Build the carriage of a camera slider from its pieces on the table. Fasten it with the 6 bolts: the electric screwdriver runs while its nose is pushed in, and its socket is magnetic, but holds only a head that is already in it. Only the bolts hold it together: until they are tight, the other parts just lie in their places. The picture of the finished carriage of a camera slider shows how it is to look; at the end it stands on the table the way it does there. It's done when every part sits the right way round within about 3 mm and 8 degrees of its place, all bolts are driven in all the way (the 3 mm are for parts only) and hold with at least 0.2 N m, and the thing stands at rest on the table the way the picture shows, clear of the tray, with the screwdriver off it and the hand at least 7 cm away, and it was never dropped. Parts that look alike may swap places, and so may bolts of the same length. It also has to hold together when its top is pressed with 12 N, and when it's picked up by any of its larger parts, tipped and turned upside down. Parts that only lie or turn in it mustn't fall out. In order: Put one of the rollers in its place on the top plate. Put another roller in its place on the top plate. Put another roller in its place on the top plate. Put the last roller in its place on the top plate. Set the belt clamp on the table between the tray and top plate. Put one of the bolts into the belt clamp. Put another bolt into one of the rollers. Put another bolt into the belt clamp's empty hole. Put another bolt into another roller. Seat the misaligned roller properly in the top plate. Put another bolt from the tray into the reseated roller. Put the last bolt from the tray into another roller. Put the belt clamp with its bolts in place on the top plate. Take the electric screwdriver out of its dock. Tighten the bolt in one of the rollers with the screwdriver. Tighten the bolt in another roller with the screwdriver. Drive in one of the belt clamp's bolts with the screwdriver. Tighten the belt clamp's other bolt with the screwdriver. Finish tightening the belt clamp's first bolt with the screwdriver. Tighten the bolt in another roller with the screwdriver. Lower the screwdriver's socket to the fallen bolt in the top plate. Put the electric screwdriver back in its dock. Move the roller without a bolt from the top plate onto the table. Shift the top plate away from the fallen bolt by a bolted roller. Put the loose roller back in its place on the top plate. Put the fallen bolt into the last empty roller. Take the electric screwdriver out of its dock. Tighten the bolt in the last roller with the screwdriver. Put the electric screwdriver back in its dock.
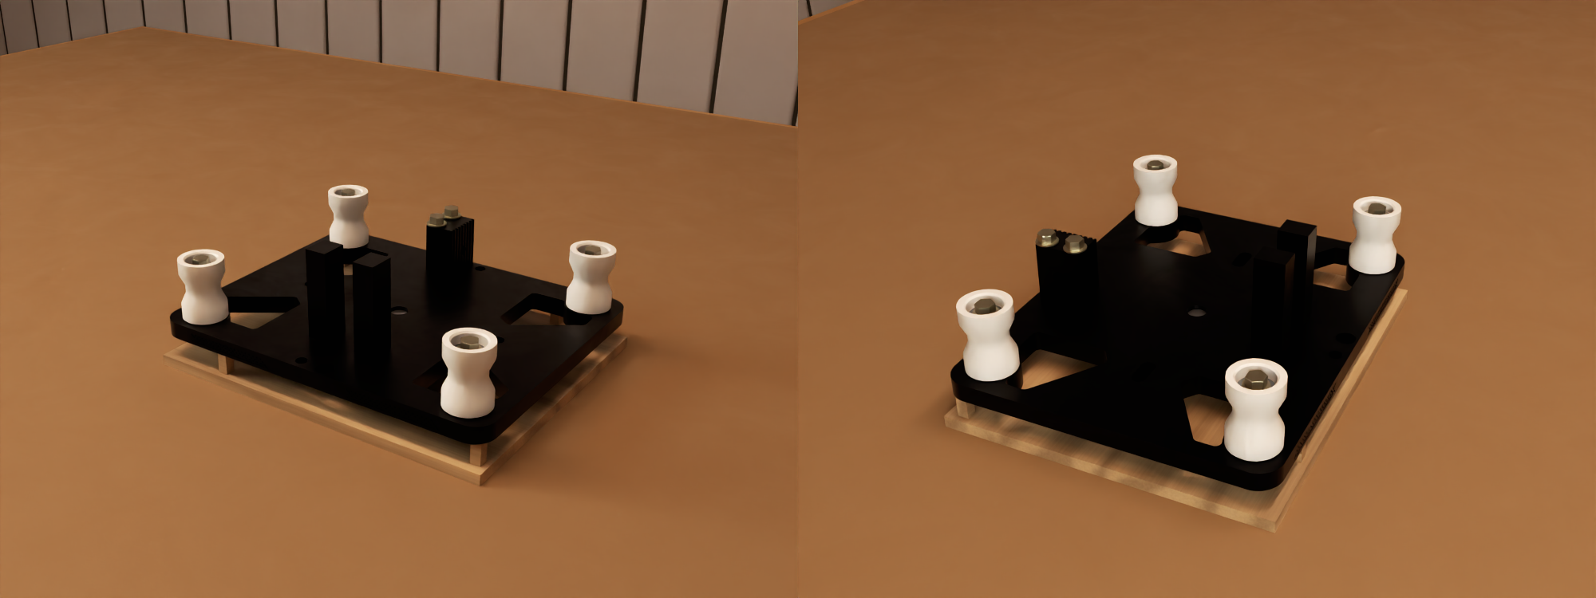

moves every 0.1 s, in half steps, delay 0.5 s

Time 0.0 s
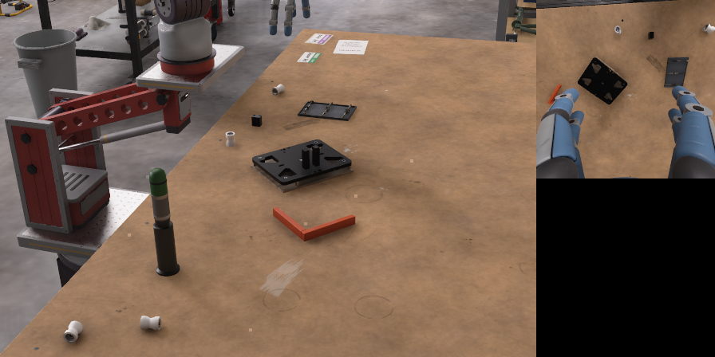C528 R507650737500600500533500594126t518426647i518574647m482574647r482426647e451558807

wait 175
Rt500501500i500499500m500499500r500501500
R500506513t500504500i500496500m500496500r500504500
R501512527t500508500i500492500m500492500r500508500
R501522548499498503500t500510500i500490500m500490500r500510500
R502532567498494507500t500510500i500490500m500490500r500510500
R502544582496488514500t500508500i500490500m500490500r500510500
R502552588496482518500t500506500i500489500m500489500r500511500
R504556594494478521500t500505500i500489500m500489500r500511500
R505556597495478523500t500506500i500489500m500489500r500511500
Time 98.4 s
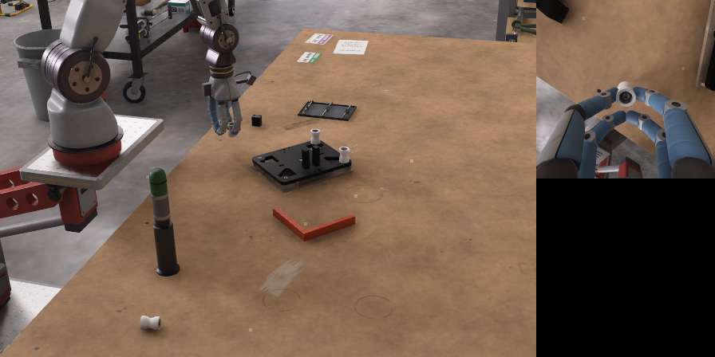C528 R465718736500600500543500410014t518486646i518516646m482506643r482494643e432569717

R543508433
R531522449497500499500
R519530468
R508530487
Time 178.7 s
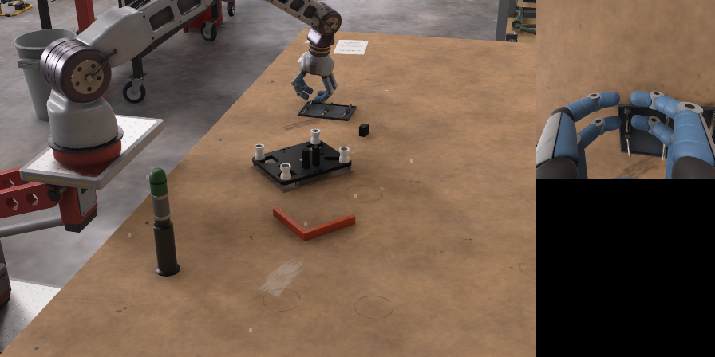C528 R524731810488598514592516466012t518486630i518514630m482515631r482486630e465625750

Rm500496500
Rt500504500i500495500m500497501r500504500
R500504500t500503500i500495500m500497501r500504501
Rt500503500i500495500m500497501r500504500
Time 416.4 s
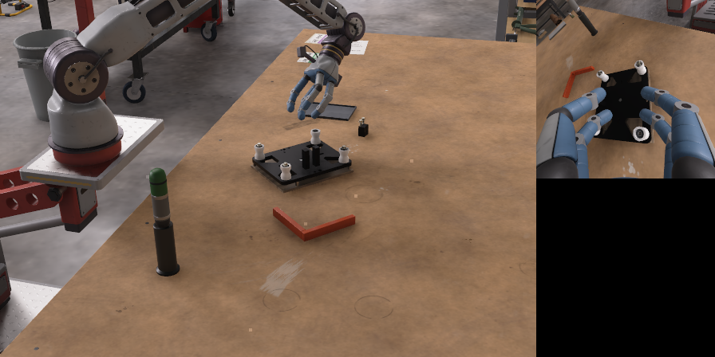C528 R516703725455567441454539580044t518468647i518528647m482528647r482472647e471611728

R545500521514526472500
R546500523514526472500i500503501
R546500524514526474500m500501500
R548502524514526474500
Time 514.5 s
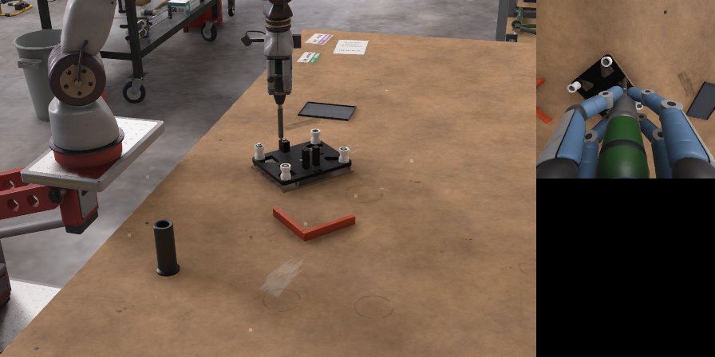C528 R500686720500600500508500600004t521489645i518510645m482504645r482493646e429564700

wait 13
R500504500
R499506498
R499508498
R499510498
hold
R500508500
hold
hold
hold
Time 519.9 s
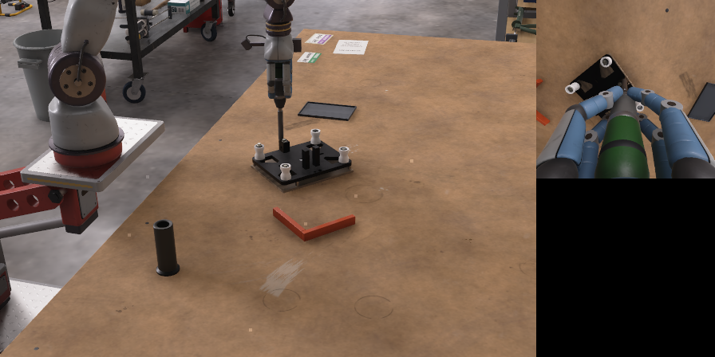C528 R500689719500600501508499600004t521489645i518510645m482504645r482493646e430565700

hold
hold
hold
R500506500
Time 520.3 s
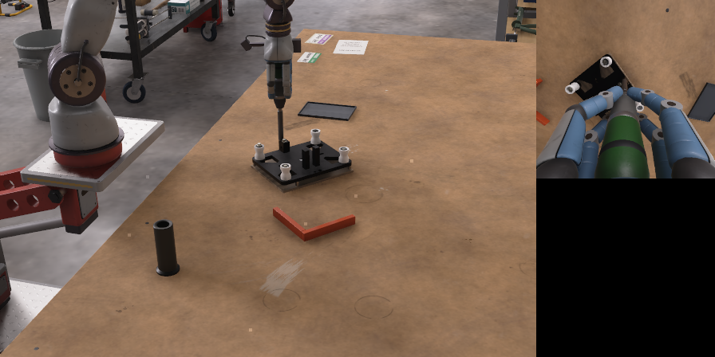C528 R500689719501600501508499600004t521489645i518510645m482504645r482493646e430565700

R500500500
R498496501
R498498501
hold
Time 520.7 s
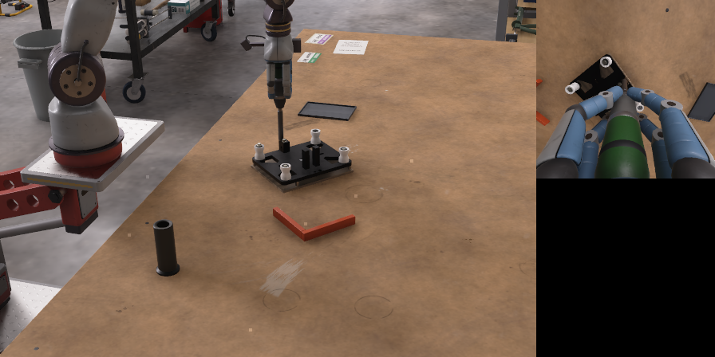C528 R500689719501600500508499600004t521489645i518510645m482504645r482493645e430565700

hold
R499502498
hold
hold
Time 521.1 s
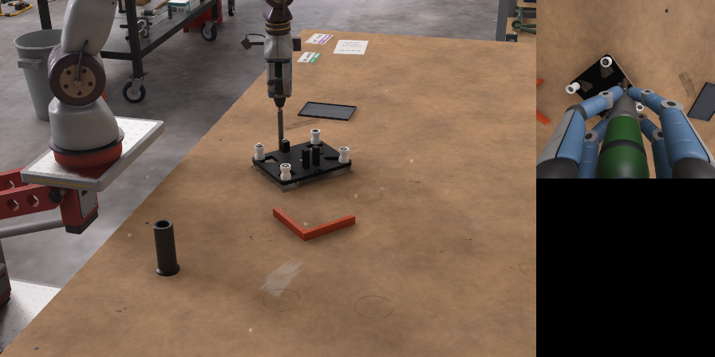C528 R500688720501600500508500600004t521489645i518510645m482504645r482493646e429565700

hold
hold
hold
hold
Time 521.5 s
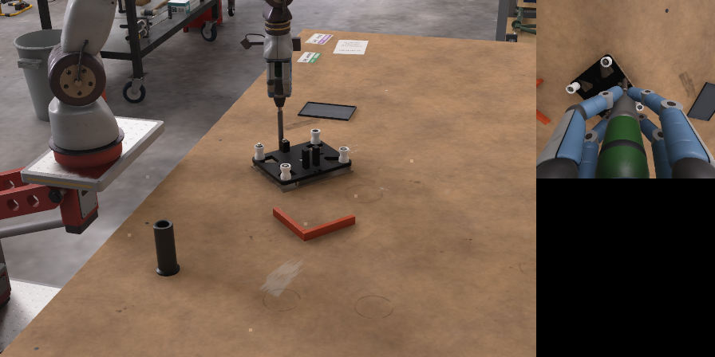C528 R500688719501600500508499600004t521489645i518510645m482504645r482493646e429565700

hold
hold
hold
hold
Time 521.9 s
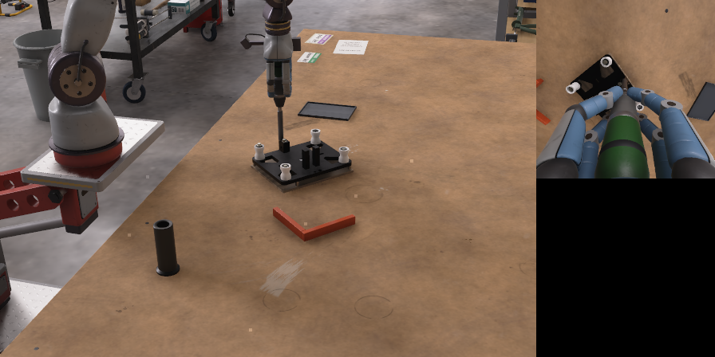C528 R500688719501600501508499600004t521489645i518510645m482504645r482493646e429565700

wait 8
R500498500
R501484502
R503470501
R510456492
R518460483
R521482480
R516506486
R510512492
hold
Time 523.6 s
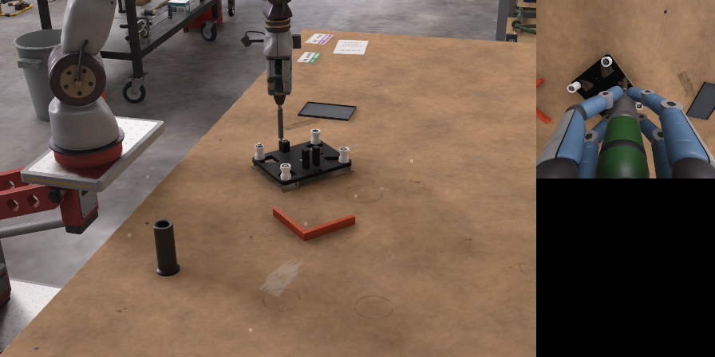C528 R500684719501600500508500600004t521489645i518510645m482504645r482493646e427564700

hold
R500498500
hold
hold
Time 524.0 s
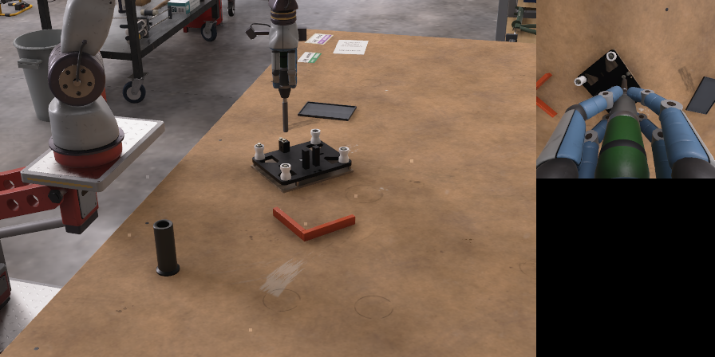C528 R504682716500600500508500600004t521489645i518510645m482504645r482493646e429564699

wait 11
R498502501
R496508499
R492512501
R491510503
R492508503
R496508499
R499506498
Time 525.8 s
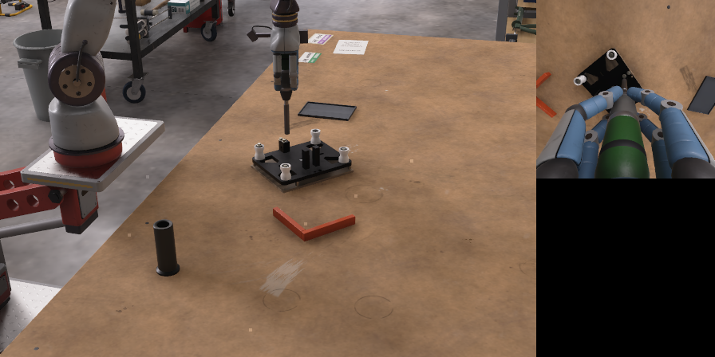C528 R504683716500600500508500600004t521489645i518510645m482504645r482493646e429564699

R499504498
R499504498
R500506500
R500508500
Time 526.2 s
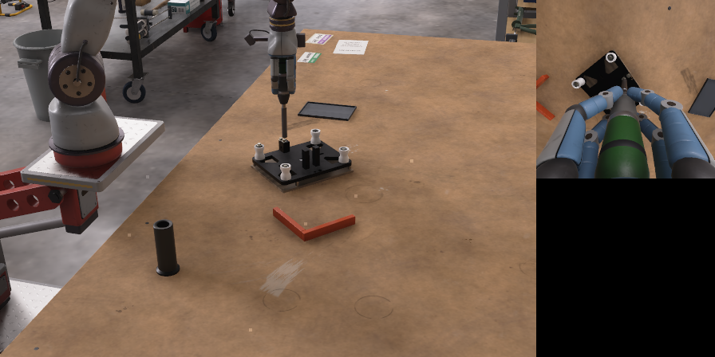C528 R502685716500600500508500600004t521489645i518510645m482504645r482493646e429565699

R501510502
R501508502
hold
R500502500
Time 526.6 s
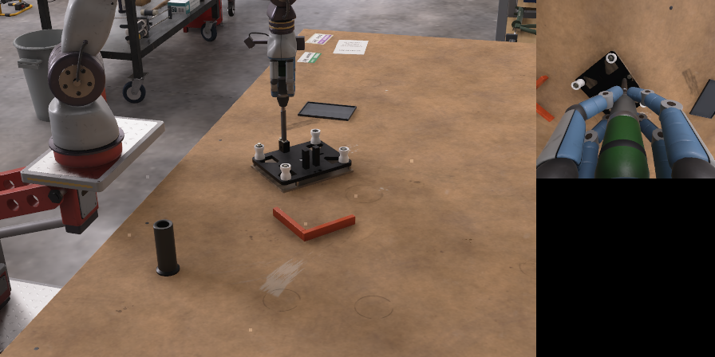C528 R502686716500600500508500600004t521489645i518510645m482504645r482493646e430565699

R502498499
R501496497
hold
R500498500
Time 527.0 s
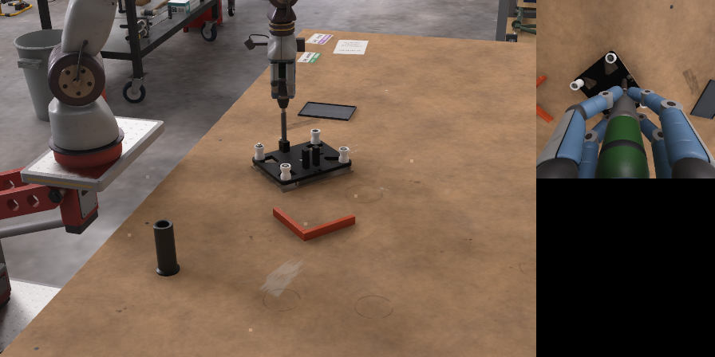C528 R502688716500600500508500600004t521489645i518510645m482504645r482493646e431565699

hold
R500498500499500498500
hold
hold
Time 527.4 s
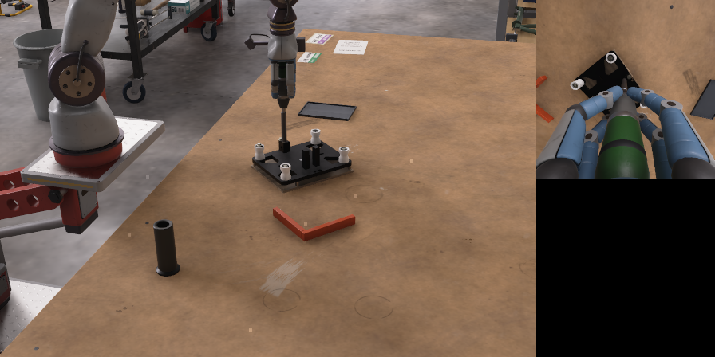C528 R502687716500600500508500600004t521489645i518510645m482504645r482493646e431565699

hold
hold
hold
hold
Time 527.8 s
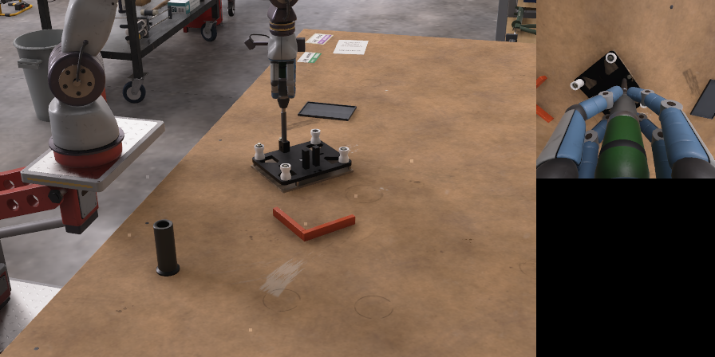C528 R502687716500600500508500600004t521489645i518510645m482504645r482493646e430565699

hold
hold
hold
hold
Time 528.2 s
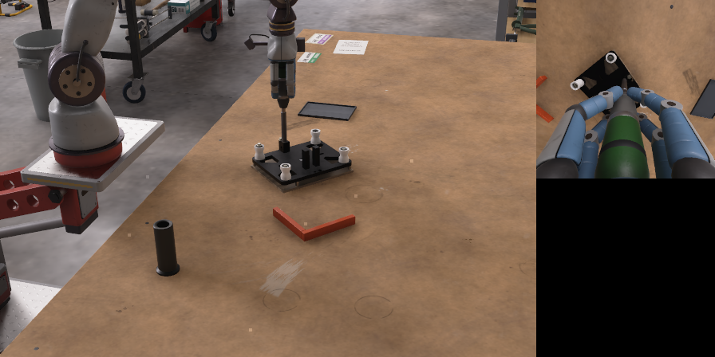C528 R502687716500600500508500600004t521489645i518510645m482504645r482493646e430565699

hold
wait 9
R500500500
R500504500
R500508500
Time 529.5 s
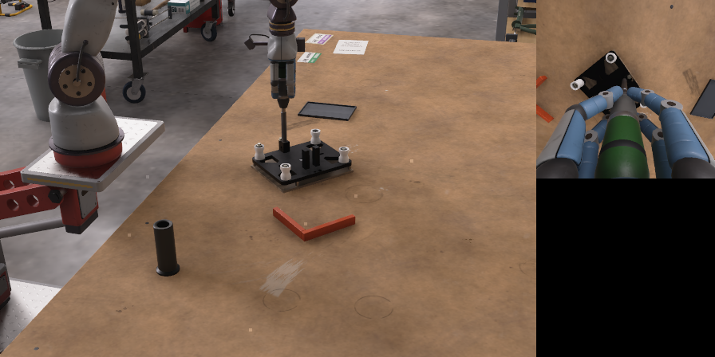C528 R502687716500600500508500600004t521489645i518510645m482504645r482493646e430565699

R500510500
R500510500
hold
hold
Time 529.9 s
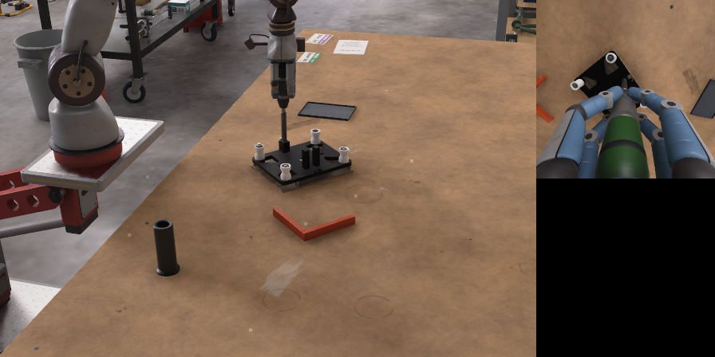C528 R502687716500600500508500600004t521489645i518510645m482504645r482493646e430565699

hold
R500508500
hold
R499508498
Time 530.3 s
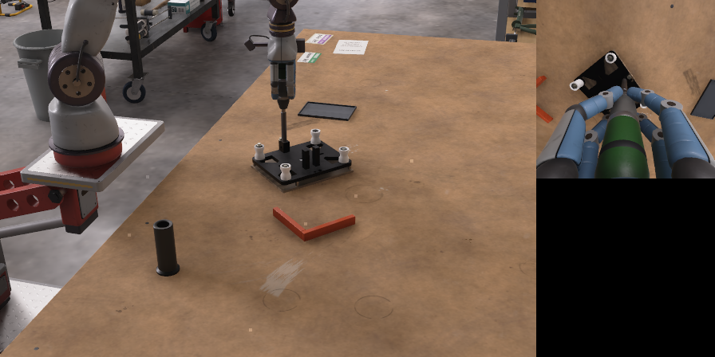C528 R502688716500600500508500600004t521489645i518510645m482504645r482493646e431565699

R500508500
R500510500
hold
hold
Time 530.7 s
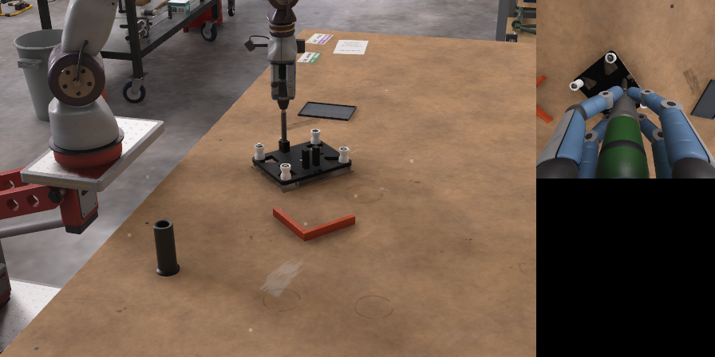C528 R502688716500600500508500600004t521489645i518510645m482504645r482493646e431565699

hold
hold
hold
hold
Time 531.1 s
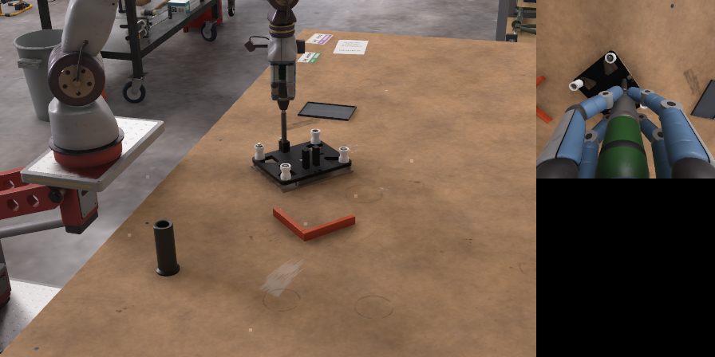C528 R502689716500600500508500600004t521489644i518510645m482504645r482493646e431566699

hold
hold
hold
hold
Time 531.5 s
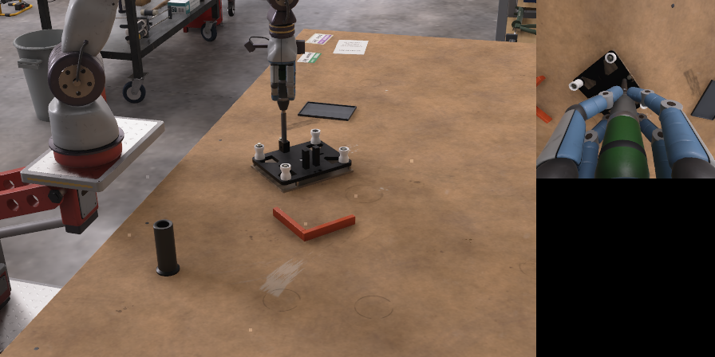C528 R502689716500600500508500600004t521489644i518510645m482504645r482493646e431566699

hold
hold
R500502500
R500498500
R499496498
R499498498
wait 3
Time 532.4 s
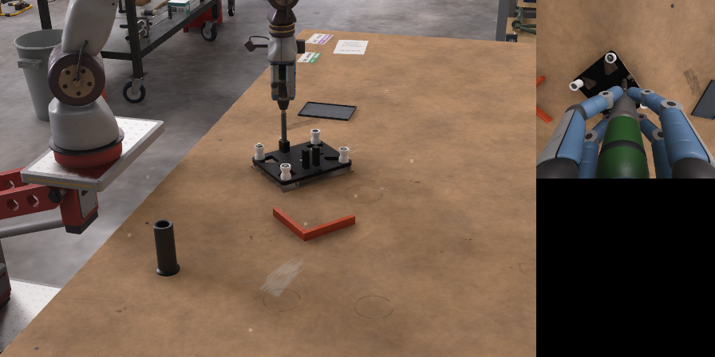C528 R502688716500600500508500600004t521489644i518510645m482504645r482493646e431565699

hold
hold
hold
hold
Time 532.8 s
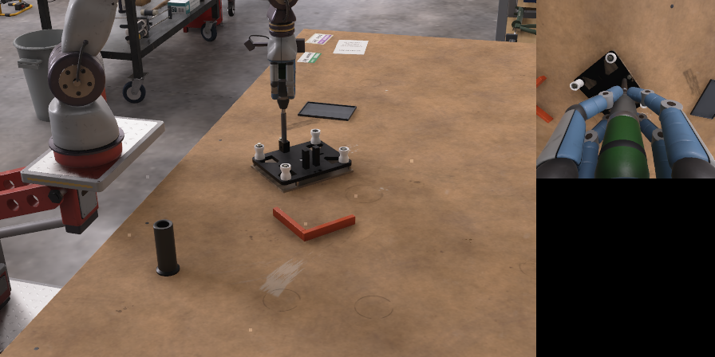C528 R502688716501600500508499600004t521489644i518510645m482504645r482493646e431565699

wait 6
R502500499
hold
hold
hold
R500500500
hold
hold
hold
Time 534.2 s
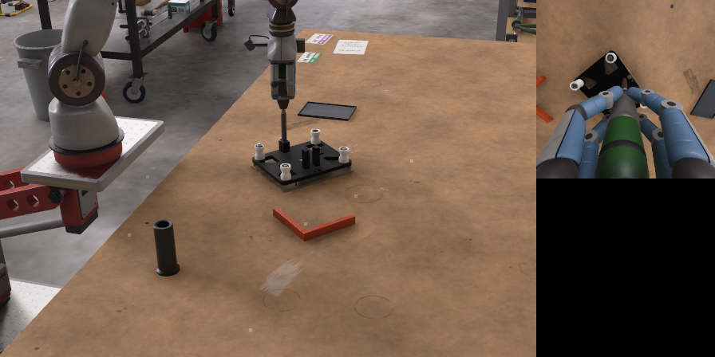C528 R502688716500600501508499600004t521489644i518510645m482504645r482493646e431565699

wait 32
R499492498
R501478496
R490462491
R473456482
R456462475
R448476471
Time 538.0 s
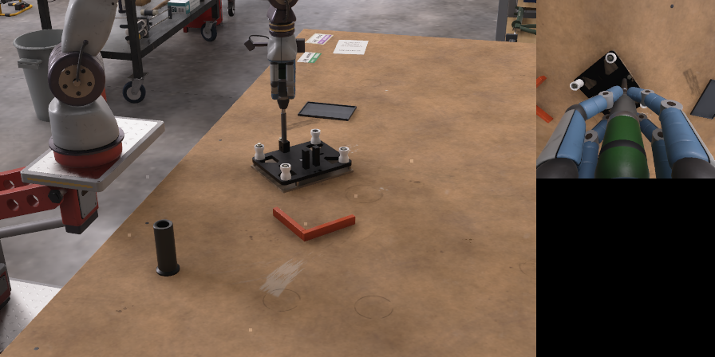C528 R502688716500600500508499600004t521489644i518510645m482504645r482493646e430565699

R452490476
R463506483
R478510491
R491508497
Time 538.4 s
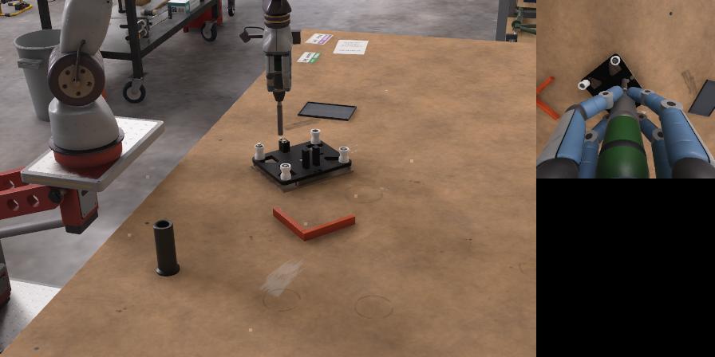C528 R497680712501600500508500600004t521489644i518510645m482504645r482493646e422561696

hold
R500498500
hold
hold
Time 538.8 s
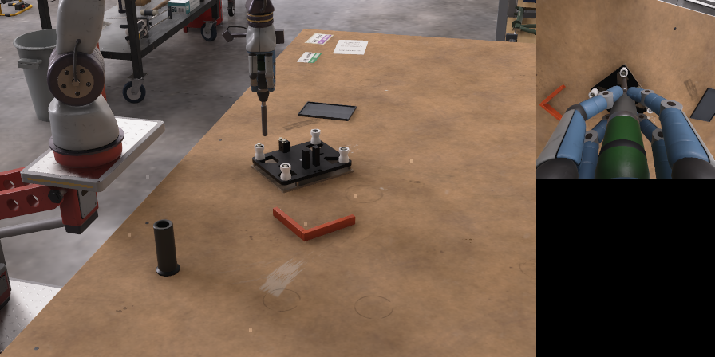C528 R489681709501600500508500600004t521489644i518510645m482504645r482493646e416559694

hold
hold
hold
hold
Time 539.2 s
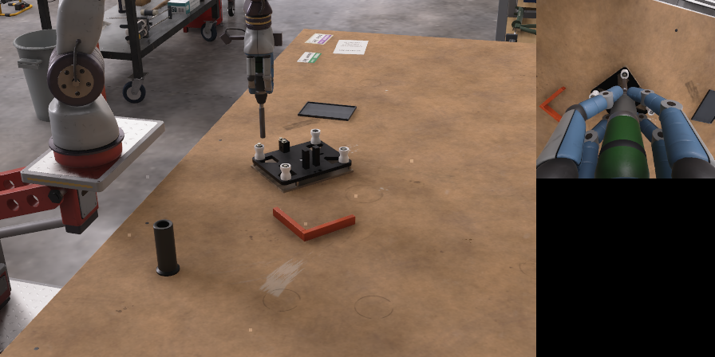C528 R489681709501600500508500600004t521489644i518510645m482504645r482493646e416559694

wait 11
R496504499
R489510499
R487514500
R490512501
R494510500
R496508499
R498506501
R499504503
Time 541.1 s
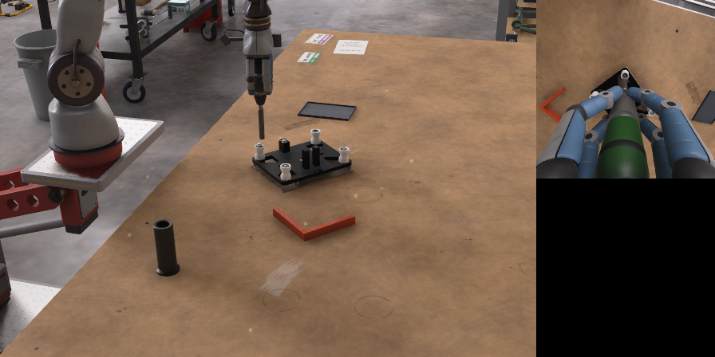C528 R488682708501600500508500600004t521489644i518510645m482504645r482493646e416559695

R501504502
R500506500
R500508500
R500510500
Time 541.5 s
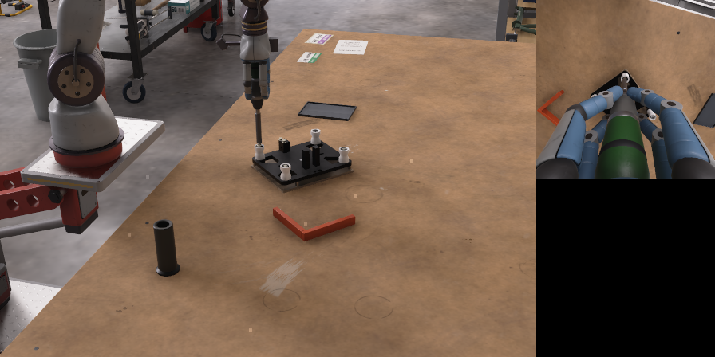C528 R486685708501600500508500600004t521489644i518510645m482504645r482493646e417559695

hold
hold
R499502498
R500500500
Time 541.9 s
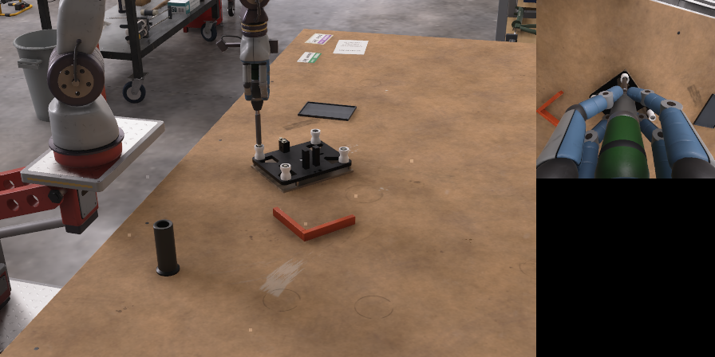C528 R486685709501600500508500600004t521490644i518510645m482504645r482493646e417560695

R500500500
hold
hold
R500502500
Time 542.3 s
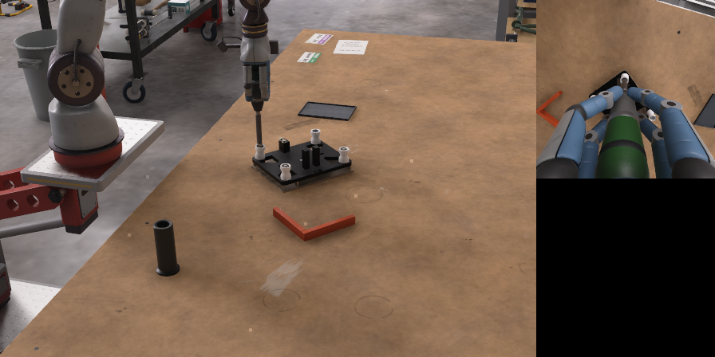C528 R487686709501600500508500600004t521489644i518510645m482503645r482493646e417560695

hold
hold
hold
hold
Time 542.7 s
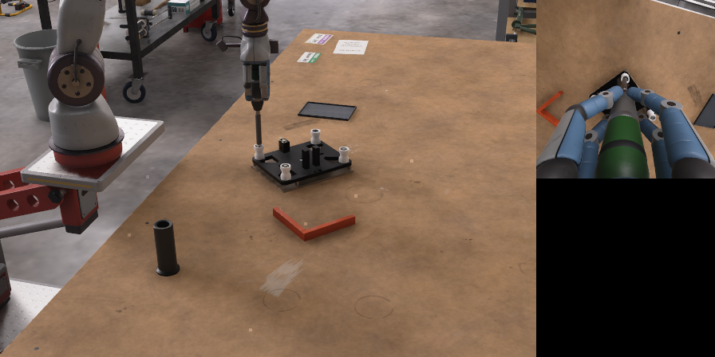C528 R487685709501600500508500600004t521490644i518510645m482504645r482493646e417560695

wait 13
R502498499
R504488499
R508480497
R512474498
R512480498
R506490500
hold
hold
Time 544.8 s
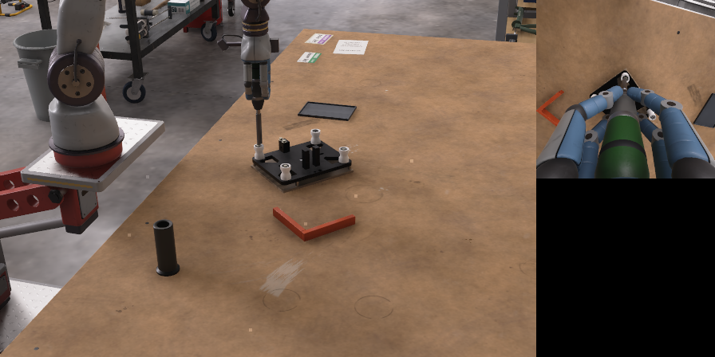C528 R487683709501600500508500600004t521489644i518510645m482504645r482493646e416559695

hold
hold
hold
hold
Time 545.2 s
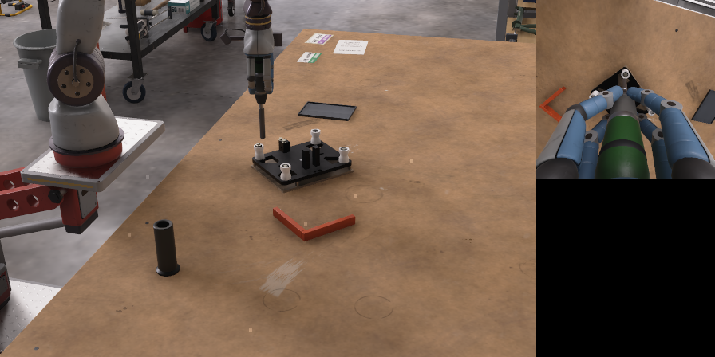C528 R489681708501600500508500600004t521490644i518510645m482504645r482493646e416559694

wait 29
R500500500
R494506502
R489512504
R487510504
R490508501
R494506500
R498506501
R498504501
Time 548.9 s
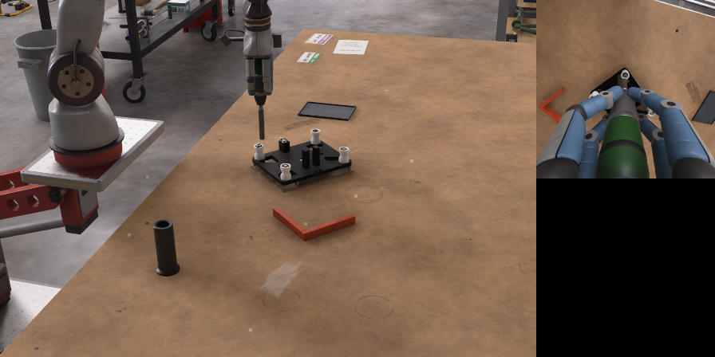C528 R488683709501600500508500600004t521490644i518510645m482503645r482493646e416559695

R500506500
R500506500
R501506502
R500506500
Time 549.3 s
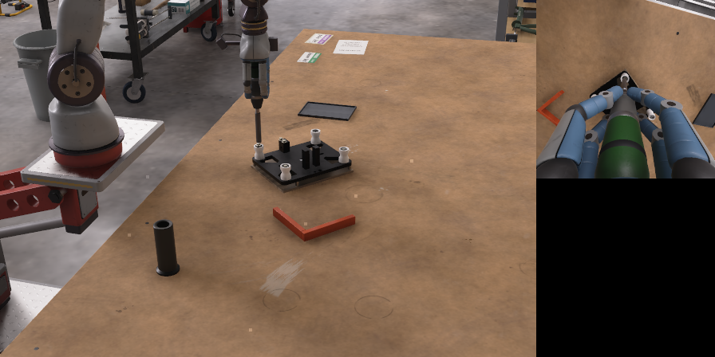C528 R486685709501600500508500600004t521490644i518510645m482503645r482493646e416559695

hold
R499506498
R499508498
R499508498
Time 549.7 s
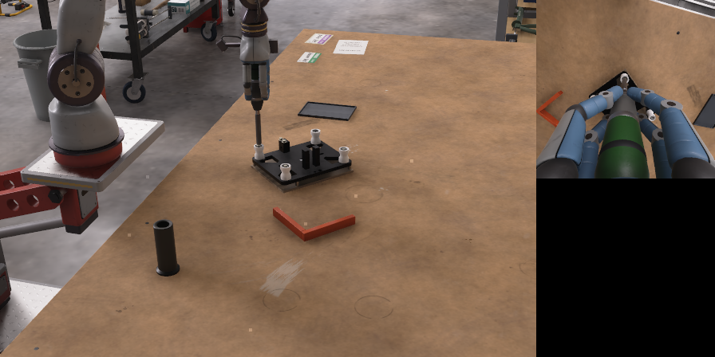C528 R486685709501600500508500600004t521490644i518510645m482504645r482493646e417560695

hold
R497502499
R498494501
hold
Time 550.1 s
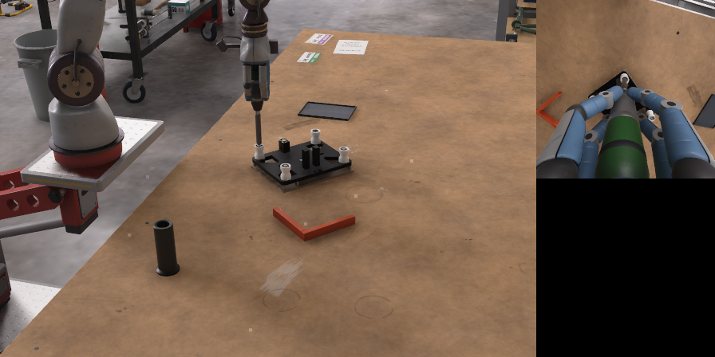C528 R487686709501600501508499600004t521490644i518510645m482504645r482493646e417560695

hold
hold
hold
hold
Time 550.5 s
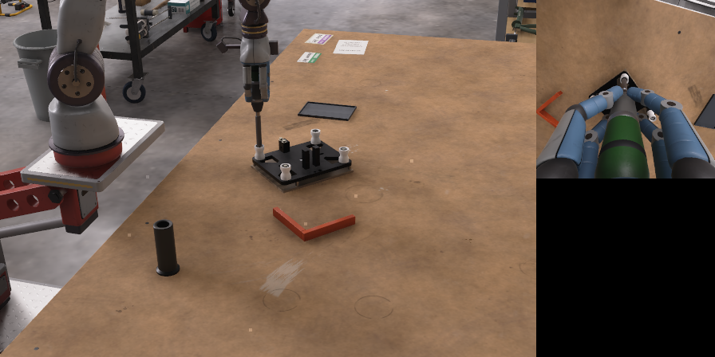C528 R486686709501600500508500600004t521490644i518510645m482503645r482493646e417560695

hold
hold
hold
hold
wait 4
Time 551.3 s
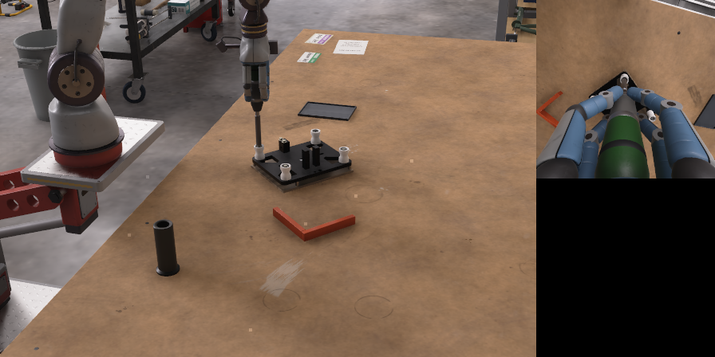C528 R486686709501600500508500600004t521490644i518510645m482503645r482493646e417560695

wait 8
R502496499
hold
R501496497
hold
R500500500
R500504500
R499506498
R499504498
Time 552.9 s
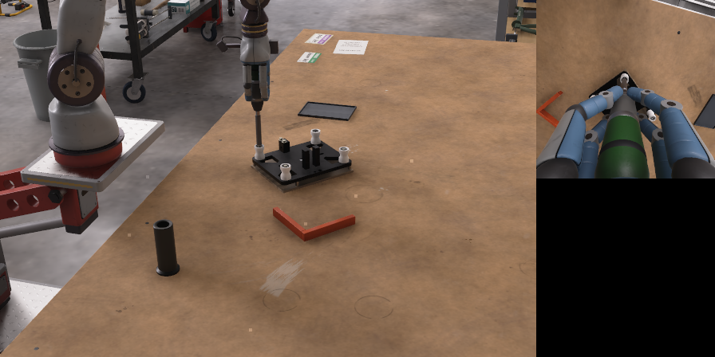C528 R487686709501600500508500600004t521490644i518510645m482503645r482493646e417560695

hold
hold
hold
hold
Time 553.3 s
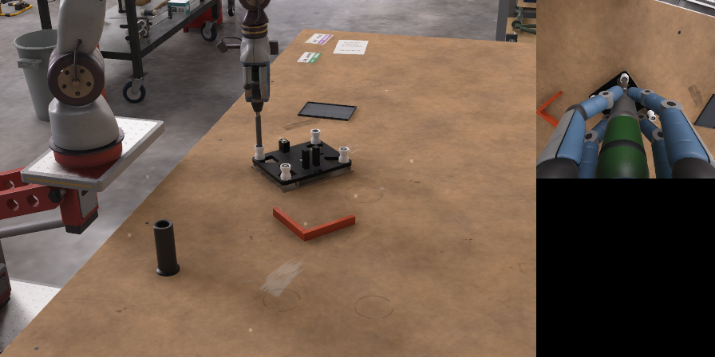C528 R487686709501600500508500600004t521490644i518510645m482504645r482493646e418560695

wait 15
R499506498
R497508499
R498510501
R498510501
hold
hold
hold
